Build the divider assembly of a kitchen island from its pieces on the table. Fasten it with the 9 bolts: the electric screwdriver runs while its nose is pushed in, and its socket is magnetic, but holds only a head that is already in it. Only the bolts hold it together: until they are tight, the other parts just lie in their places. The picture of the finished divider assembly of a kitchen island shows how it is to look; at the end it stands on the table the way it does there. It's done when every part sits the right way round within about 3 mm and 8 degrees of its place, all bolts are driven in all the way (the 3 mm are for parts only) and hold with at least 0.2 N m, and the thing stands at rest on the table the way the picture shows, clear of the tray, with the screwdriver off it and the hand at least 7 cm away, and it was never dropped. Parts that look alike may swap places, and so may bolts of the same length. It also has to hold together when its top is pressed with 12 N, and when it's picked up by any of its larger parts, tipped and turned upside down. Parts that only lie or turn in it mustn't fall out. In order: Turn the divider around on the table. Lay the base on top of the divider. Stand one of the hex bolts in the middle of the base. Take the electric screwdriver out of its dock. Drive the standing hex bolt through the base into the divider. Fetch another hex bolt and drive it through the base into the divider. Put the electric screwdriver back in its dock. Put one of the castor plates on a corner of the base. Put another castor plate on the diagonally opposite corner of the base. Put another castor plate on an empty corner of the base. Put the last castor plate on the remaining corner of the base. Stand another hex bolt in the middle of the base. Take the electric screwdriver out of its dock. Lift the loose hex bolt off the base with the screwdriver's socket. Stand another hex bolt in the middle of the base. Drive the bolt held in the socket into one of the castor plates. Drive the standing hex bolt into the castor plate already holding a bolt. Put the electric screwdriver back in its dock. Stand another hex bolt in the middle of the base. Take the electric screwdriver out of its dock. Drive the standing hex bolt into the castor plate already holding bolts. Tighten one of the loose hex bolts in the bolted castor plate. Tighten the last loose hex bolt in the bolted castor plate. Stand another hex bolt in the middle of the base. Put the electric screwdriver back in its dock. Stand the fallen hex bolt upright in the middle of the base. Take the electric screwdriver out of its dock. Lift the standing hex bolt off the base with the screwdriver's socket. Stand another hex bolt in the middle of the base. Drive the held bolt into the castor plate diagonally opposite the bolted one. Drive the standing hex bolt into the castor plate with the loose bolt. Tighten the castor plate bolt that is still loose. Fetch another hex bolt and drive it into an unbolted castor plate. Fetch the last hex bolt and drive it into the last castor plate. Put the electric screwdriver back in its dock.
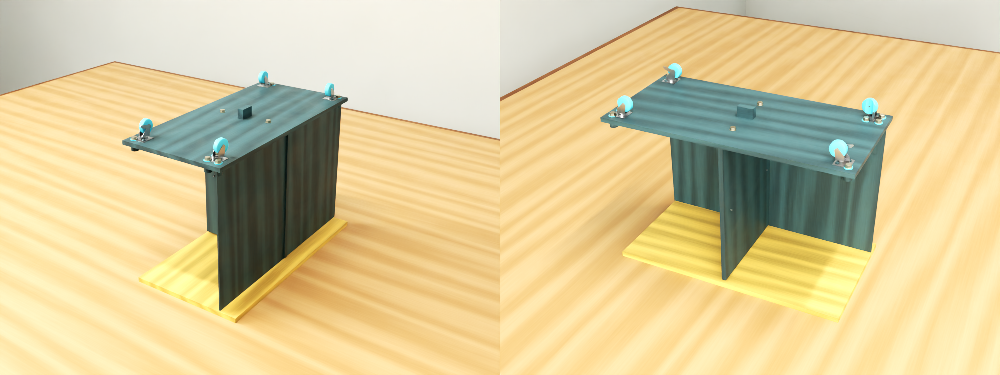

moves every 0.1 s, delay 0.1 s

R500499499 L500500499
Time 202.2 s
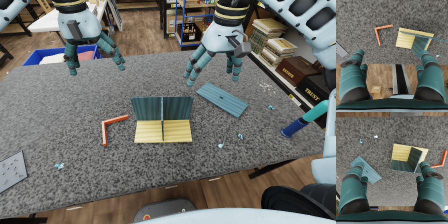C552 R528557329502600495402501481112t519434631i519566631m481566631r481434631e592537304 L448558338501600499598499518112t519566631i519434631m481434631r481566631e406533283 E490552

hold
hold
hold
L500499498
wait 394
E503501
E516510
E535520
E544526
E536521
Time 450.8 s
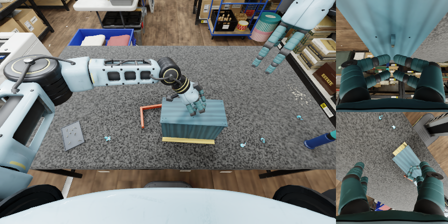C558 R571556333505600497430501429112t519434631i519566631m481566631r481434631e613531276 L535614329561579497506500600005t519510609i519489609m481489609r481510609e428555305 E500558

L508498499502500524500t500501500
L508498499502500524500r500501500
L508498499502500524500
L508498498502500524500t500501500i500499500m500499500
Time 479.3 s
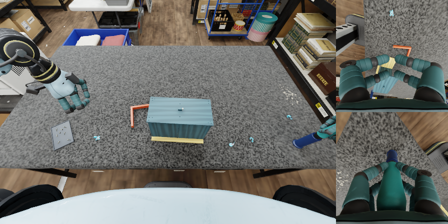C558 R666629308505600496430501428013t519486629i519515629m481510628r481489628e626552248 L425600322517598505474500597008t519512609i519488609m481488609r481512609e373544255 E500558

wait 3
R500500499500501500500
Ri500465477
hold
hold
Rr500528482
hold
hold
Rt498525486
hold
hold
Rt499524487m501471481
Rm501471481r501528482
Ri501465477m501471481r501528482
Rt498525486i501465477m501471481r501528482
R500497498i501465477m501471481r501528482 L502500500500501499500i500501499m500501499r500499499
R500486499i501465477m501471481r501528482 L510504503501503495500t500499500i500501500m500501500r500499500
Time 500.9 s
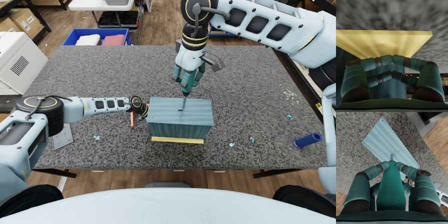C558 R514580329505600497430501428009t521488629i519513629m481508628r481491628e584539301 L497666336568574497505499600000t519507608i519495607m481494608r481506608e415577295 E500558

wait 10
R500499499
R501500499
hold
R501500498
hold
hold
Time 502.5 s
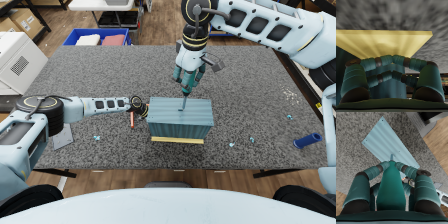C558 R514580330505600496430501428009t521488629i519513629m481508628r481491628e584539301 L497666336568574497505499600000t519507608i519495607m481494608r481506608e415577295 E500558

R500499499
hold
hold
hold
hold
hold
hold
hold
hold
hold
hold
hold
hold
R501499499
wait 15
R500499498
hold
hold
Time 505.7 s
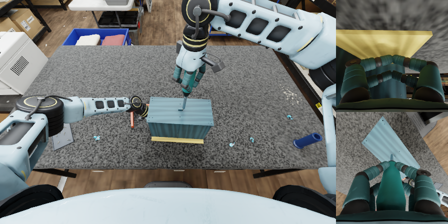C558 R514581330505600497430501428009t521488629i519513629m481508628r481491628e584539301 L497666336568574497505499600000t519507608i519495607m481494608r481506608e415577295 E500558

hold
hold
hold
hold
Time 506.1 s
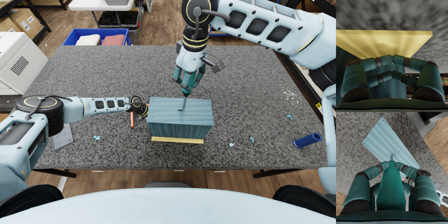C558 R514581330505600497430501428009t521488629i519513629m481508628r481491628e584539301 L497666336568574497505499600000t519507608i519495607m481494608r481506608e415577295 E500558

hold
hold
hold
hold
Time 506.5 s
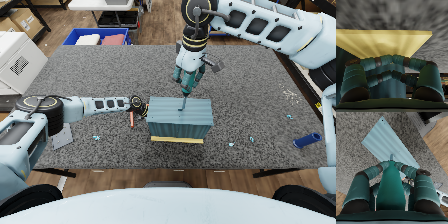C558 R514581330505600497430501428009t521488629i519513629m481508628r481491628e584539301 L497666336568574497505499600000t519507608i519495607m481494608r481506608e415577295 E500558

hold
hold
hold
hold
R500497499
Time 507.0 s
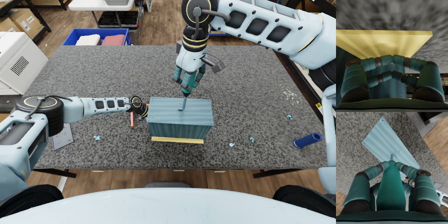C558 R514581330505600497430501428009t521488629i519513629m481508628r481491628e584539301 L497666336568574497505499600000t519507608i519495607m481494608r481506608e415577295 E500558

hold
hold
hold
R499498498
R498498498
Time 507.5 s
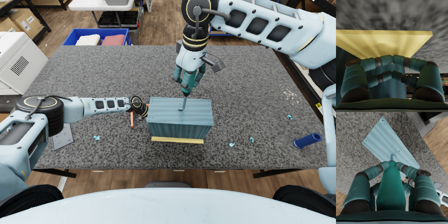C558 R514581330505600496430501428009t521488629i519513629m481508628r481491628e584539301 L497666336568574497505499600000t519507608i519495607m481494608r481506608e415577295 E500558

hold
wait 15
R500499498
R500500498
hold
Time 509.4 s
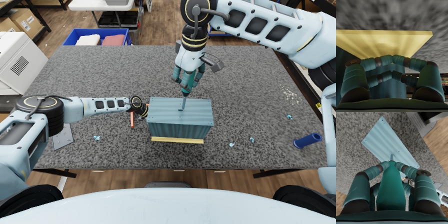C558 R514581330505600497430501428009t521488629i519513629m481508628r481491628e584539301 L497666336568574497505499600000t519507608i519495607m481494608r481506608e415577295 E500558

hold
R500499499
hold
hold
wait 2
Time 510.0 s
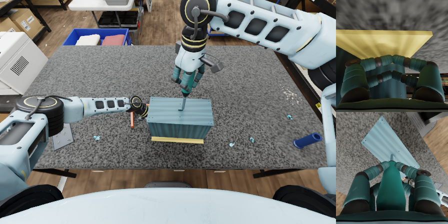C558 R514581330505600496430501428009t521488629i519513629m481508628r481491628e584539301 L497666336568574497505499600000t519507608i519495607m481494608r481506608e415577295 E500558

hold
hold
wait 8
R499499499
hold
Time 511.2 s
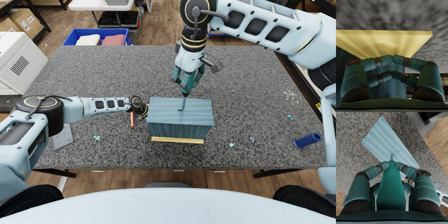C558 R514581330505600496430501428009t521488629i519513629m481508628r481491628e584539301 L497666336568574497505499600000t519507608i519495607m481494608r481506608e415577295 E500558

hold
hold
R499499498
R499500498
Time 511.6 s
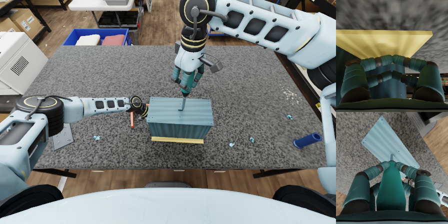C558 R514581330505600496430501428009t521488629i519513629m481508628r481491628e583539301 L497666336568574497505499600000t519507608i519495607m481494608r481506608e415577295 E500558

R500502498
R500503499
R500504499
R500505499500500500500
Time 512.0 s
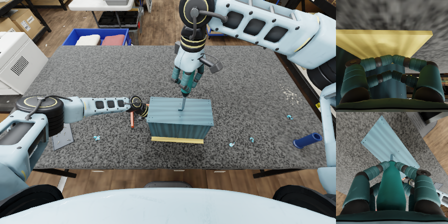C558 R513581330506600497430502428009t521488629i519513629m481507628r481491628e583539301 L497666336568574497505499600000t519507608i519495607m481494608r481506608e415577295 E500558

hold
hold
hold
hold
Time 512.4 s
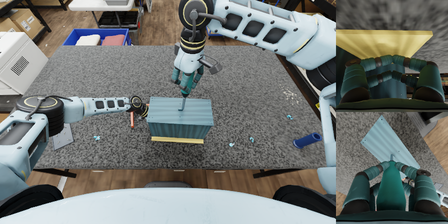C558 R513582330506600497430502428009t521488629i519513629m481507628r481491628e583540301 L497666336568574497505499600000t519507608i519495607m481494608r481506608e415577295 E500558

hold
hold
hold
hold
